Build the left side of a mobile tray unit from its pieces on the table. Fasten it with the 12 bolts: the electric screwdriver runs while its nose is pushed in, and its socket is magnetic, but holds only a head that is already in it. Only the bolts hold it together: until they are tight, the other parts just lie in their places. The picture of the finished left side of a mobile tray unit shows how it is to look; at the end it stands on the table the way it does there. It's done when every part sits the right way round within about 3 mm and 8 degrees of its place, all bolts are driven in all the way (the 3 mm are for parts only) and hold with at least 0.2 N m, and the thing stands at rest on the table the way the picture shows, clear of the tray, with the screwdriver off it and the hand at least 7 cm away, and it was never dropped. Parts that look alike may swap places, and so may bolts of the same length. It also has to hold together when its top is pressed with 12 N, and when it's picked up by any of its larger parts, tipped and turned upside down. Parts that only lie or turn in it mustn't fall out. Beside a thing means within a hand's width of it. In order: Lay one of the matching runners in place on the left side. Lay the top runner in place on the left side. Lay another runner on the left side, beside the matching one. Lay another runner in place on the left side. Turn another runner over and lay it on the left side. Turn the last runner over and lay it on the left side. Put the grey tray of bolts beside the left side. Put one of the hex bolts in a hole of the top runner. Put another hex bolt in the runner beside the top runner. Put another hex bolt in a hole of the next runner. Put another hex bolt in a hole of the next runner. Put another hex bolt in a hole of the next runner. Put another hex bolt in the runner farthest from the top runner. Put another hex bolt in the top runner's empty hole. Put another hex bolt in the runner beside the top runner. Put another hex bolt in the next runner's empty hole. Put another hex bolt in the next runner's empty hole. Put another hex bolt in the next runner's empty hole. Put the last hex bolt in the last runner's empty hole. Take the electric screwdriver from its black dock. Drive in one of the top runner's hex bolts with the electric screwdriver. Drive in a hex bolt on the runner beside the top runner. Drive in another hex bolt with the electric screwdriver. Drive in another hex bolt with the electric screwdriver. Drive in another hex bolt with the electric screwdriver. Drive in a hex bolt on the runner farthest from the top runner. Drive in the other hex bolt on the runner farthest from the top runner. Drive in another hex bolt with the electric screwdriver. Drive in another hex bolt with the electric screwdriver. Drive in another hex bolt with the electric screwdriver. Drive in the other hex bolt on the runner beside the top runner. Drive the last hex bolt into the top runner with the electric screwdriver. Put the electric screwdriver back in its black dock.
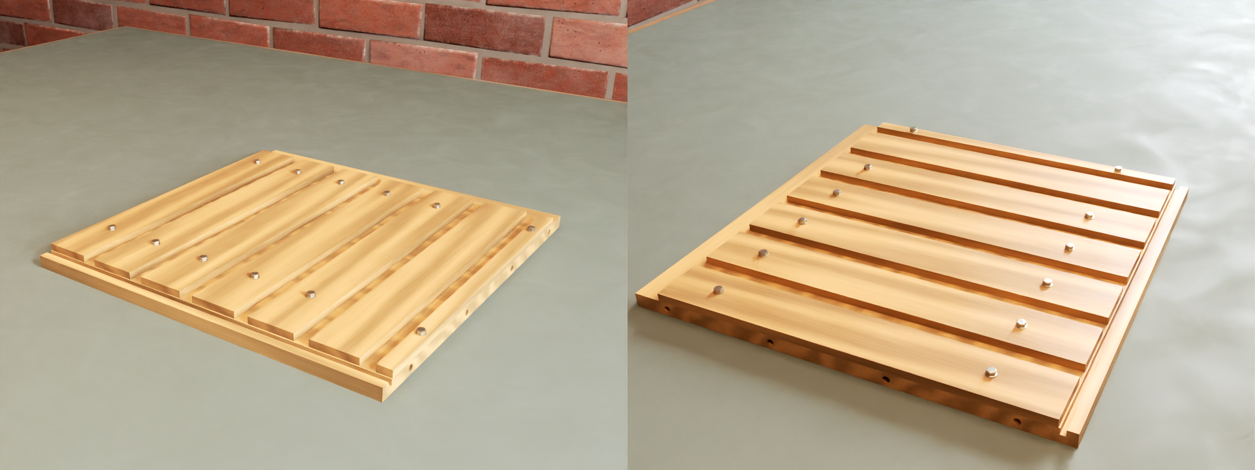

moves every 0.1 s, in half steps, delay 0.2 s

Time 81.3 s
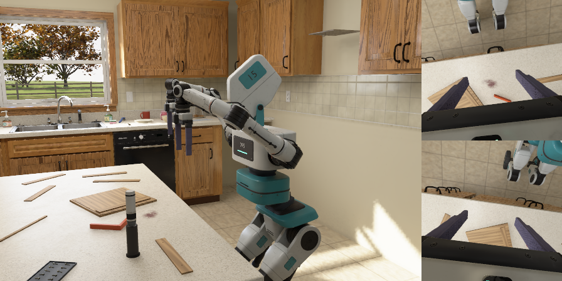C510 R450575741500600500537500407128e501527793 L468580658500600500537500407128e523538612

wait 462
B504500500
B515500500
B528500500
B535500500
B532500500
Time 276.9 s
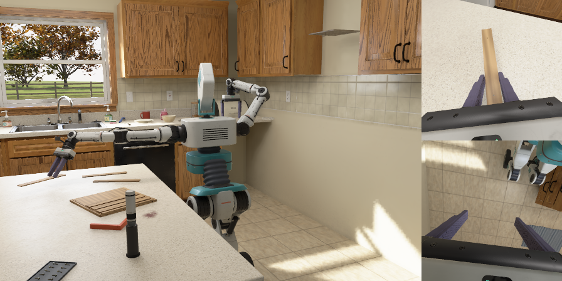C510 R536575955500600500409500459128e589528905 L273635766467577445414500551036e368581790

R478500505500494500500 L513500460500496500500 B499500533
R480500504500496500500 L514500462502494500500 B500500537
R480500502500496500500 L516500464502494500500 B500500543
R478502503500496500500 L516498466500496500500e510498485 B500500548
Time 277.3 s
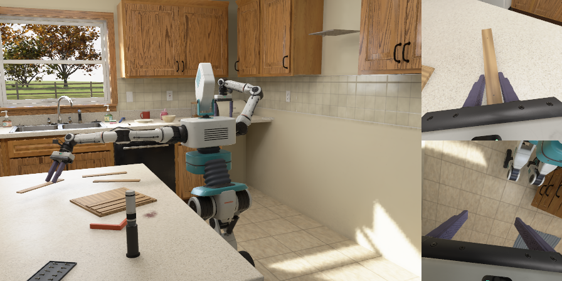C510 R519574958500600500415500447128e578526915 L284636735475577441408500539036e376579773

R480500502500496500500 L518498466500496500500 B500500553
R480498502500494500500 L519500470500496500500 B500500557
R482500500 L519500472500496500500 B500500562
R484500498500496502500 L519500474500496500500 B500500565
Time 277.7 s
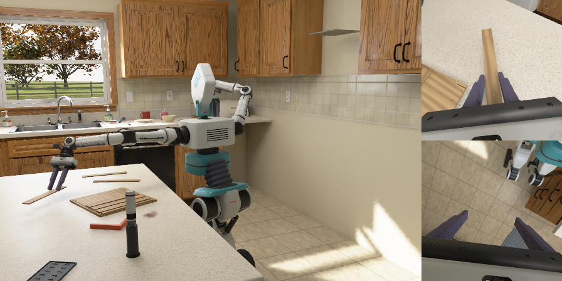C510 R494574960500600499427500431128e559526927 L308635694487577437402500520036e390578751

R484500498 L521498475500496500500 B500500569
R486500498500496500500 L520498480500496500500 B500500572
R487500495 L518500484500496500500 B500500575
R487500495500498500500 L516500486e509504493 B500500577
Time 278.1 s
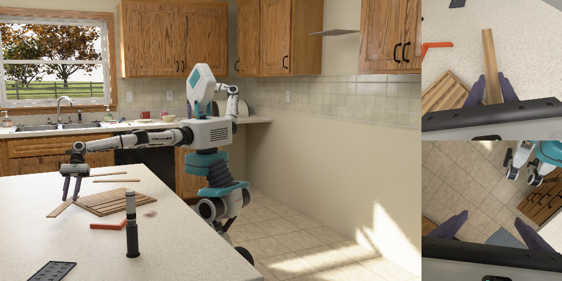C510 R464574954500600499446499416128e535526938 L347635652502577436400500496036e412576728

R490500497 L515500488500498500500 B500500579
R492500497502498502500 L513500492500498500500 B500500581
R494502497 L513500494 B500500582
R496500496500498500500 L511500495500498500500 B500500583
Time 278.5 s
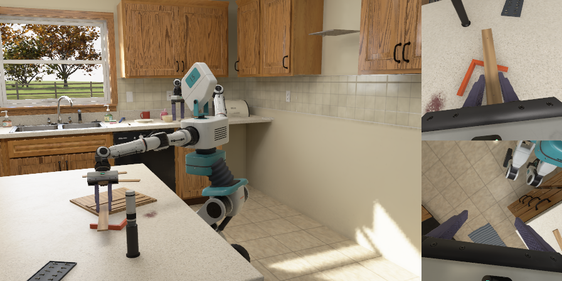C510 R433575941500600500470500405128e506524942 L400635618519577439405500470036e443577709

L508500497 B500500583
R498500498 B500500583
B500500583
B500500582
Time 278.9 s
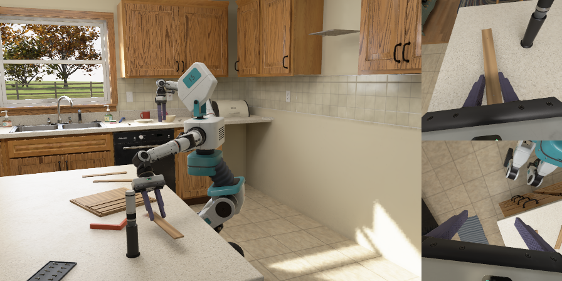C510 R407575919500600500496500400128e477524940 L460636599535577446416500445036e477577699

R502500504 L496498500 B500500580
R503500506 L492498501 B500500578
R503500506 L488500501500502498500 B500500577
R503500506500502500500 L488500499 B500500575
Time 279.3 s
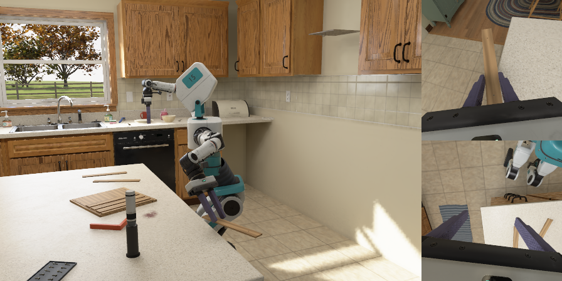C510 R389574893500600500521500402128e452524931 L519635597547577457433500426036e511577697

R505500507 L486500498500502500500 B500500571
R505500509500502500500 L481500496 B500500567
R503500512500504500500 L477498495500502500500 B500500564
R504500514 L475498493500504500500 B500500561
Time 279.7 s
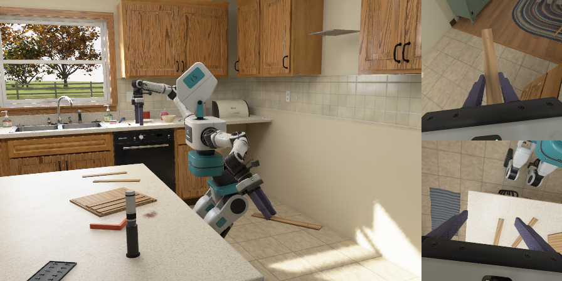C510 R379574869501600500541500409128e432525919 L568636606555577468449500414036e540577702

R504500514498502500500 L475500491 B500500557
R504500516498504500500 L473500489500504498500 B500500552
R502500518500504500500 L470500487500504498500 B500500546
R502500520500504500500 L468500486500504500500 B500500541
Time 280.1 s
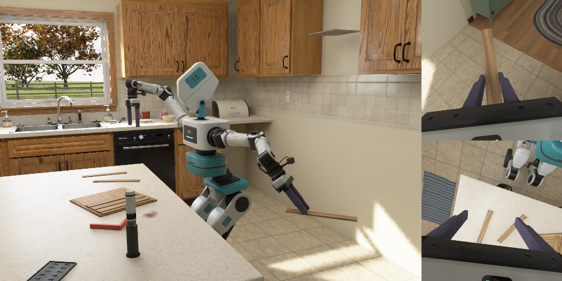C510 R375574850500600499554499416128e418525909 L602635619559577476463500407036e560578710

R502502520500506500500 L468500484500504500500 B500500537
R502500518 L468498484498504500500 B500500532
R500500520500504500500 L468500482500504500500 B500500526
R501500522500506500500 L465500480500506500500 B500500519
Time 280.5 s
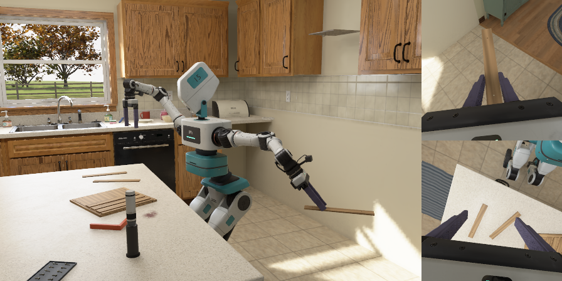C510 R374574839500600500561499421128e411526902 L619635628561577481471500404036e572579716

R501500524500506500500 L461500478500506500500 B500500513
R501500524500504500500 L463498478500506498500 B500500508
R501500522500504500500 L465500478500504498500
R502500520500504500500 L468500482500504500500
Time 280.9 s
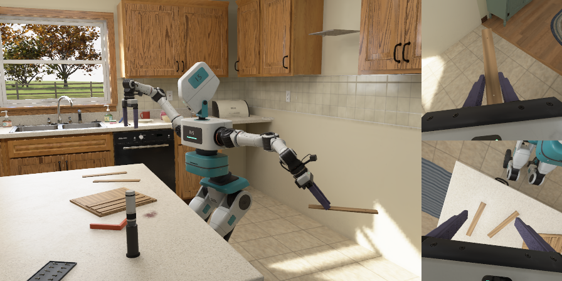C510 R373574839500600500562499421128e409527902 L621635629561577481471500404036e574581716

R502500514500504500500 L476500487
R499500508 L487498491
L496500496
R500500502 L498500498500502500500
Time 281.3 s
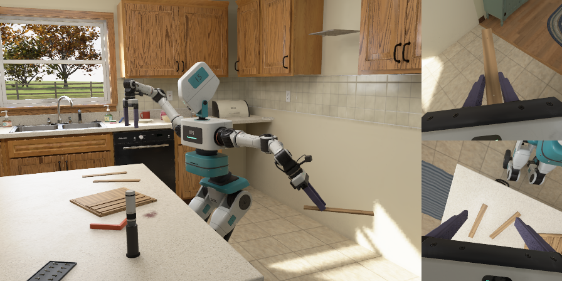C510 R374574842500600499560499420128e409528905 L615635626561577480469500405036e571583714

L498500500
hold
hold
hold
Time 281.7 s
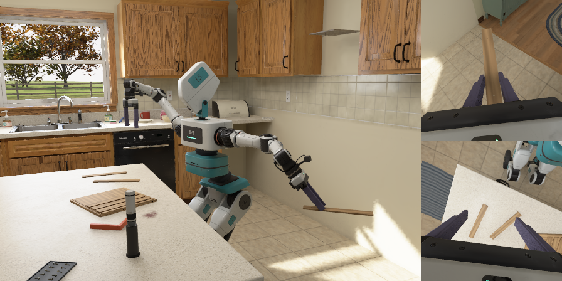C510 R374574842500600500560499420128e409528905 L615635626561577480468500405036e572582714

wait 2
L490500503500502500500
L477500507500506500500
L455500515500512500500
L430502524500518500500
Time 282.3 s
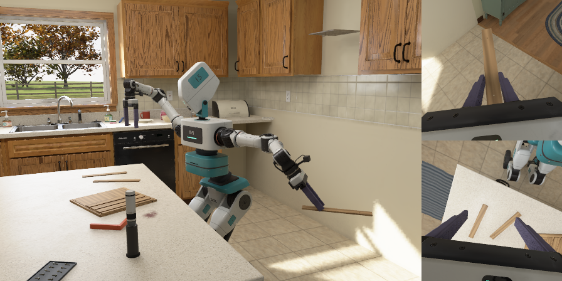C510 R374574842500600500560499420128e409528905 L612635627560577478466500406036e574581716

L415502532500522500500
L407500535502524502500
L403500535502524502500
L401500534500524502500
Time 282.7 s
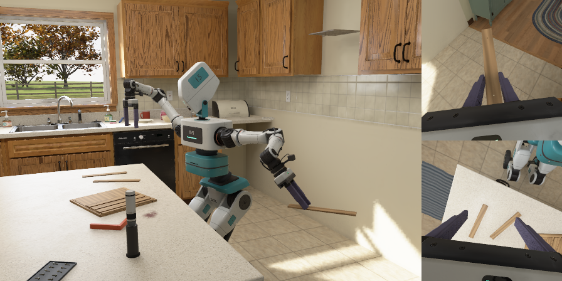C510 R374574842500600500560500420128e409528905 L595636633556576469451500413036e582574724

L401500532500524502500e510496513
L401500532502524502500
L401500530502524502500
L403498529500524500500
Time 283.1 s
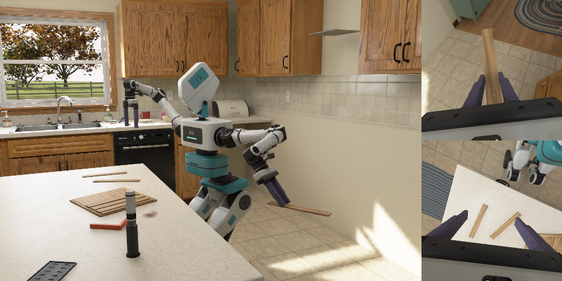C510 R374575842500600500560499420128e410529905 L573636641549577459436500423036e584572728

L401500530500524500500
L401502532500524500500
L401500532500524502500
L403500533502526502500
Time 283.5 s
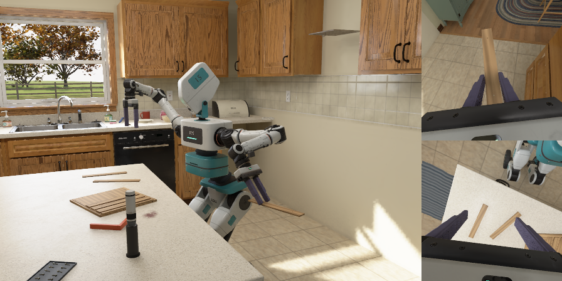C510 R374574842500600500560500420128e410529905 L551636648541577450423500437036e583573726

L401502536502526500500
L401502536500524500500
L401500536500524500500
L401500536500524500500
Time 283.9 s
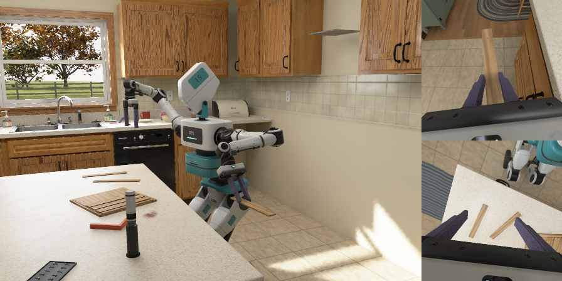C510 R374574842500600500560500420128e410529905 L529636656530577444412500453036e578577720

L401502534500524500500
L401502534500524502500
L401502536500526502500e448530466
L401502536500526500500
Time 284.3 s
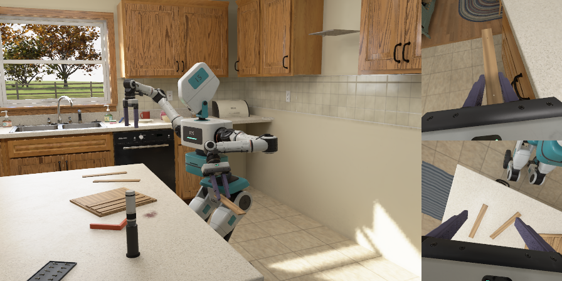C510 R374574842500600500560500420128e410529905 L507636664519577439405500470036e569585712

L401502536500524500500
L400502538500524500500e430532472
Re500502500 L399498536500526500500
L401500536500526502500e427524480
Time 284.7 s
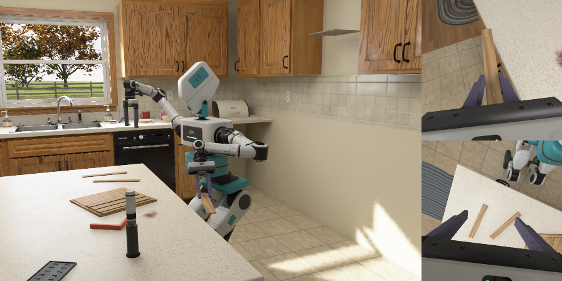C510 R374574842500600500560500420128e409528906 L485637672507577437401500489036e554592705

L401502536500524502500
L401500536498524502500
L404502537500526500500
L402500538500526500500e429496494
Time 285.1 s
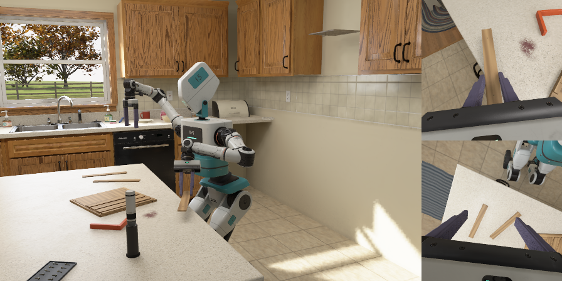C510 R374574842500600500560499420128e409529905 L463637681495577436400500508036e537598702

L402500538500524502500
L402500538500524502500
L402502538500526502500
L402502538498526502500
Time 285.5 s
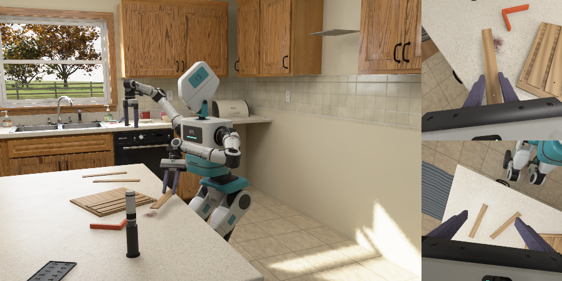C510 R374574842500600500560500420128e409528906 L441637689483577439404500527036e520599702

L400500540498526502500e433498512
L402500540500526500500
L404500539500526500500
L404500539500526502500
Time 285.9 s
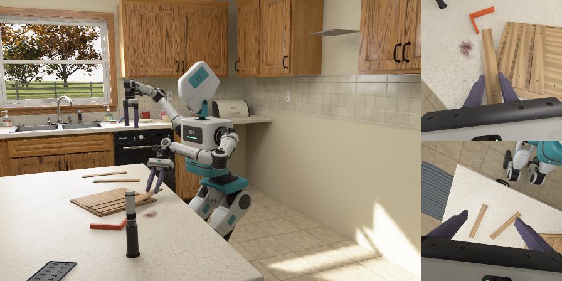C510 R374575842500600500560499420128e409528905 L419637698471577443411500545036e504599704

L402500540500524502500
L402500540500524502500
L406500539500524502500
L412502537500524502500
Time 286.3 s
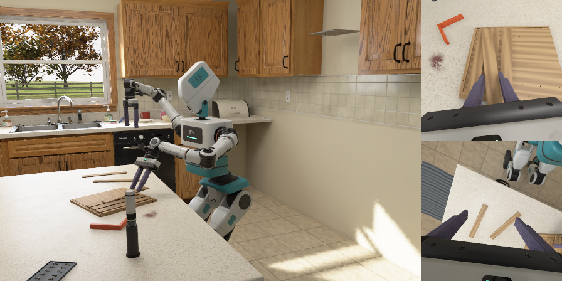C510 R374574842500600500560500420128e409528905 L397637707461577449421500561036e490599710

L429508530500520502500
L450516522500514502500
L473520511
L490518503500502502500
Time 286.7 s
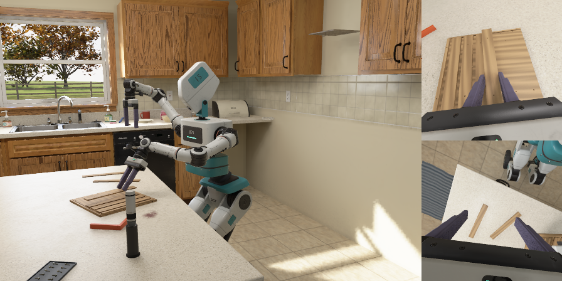C510 R374574842500600500560500420128e409528905 L381639713454577456430500572036e481599716

L498510500
hold
hold
L502500498
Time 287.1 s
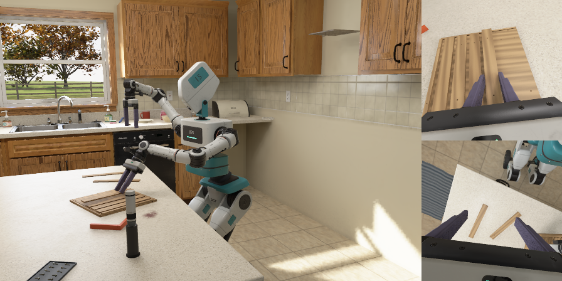C510 R374574842500600500560499420128e409528905 L379642714453577456431499572036e481600717

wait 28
L500502500
L498504500
L498508500
L498508500
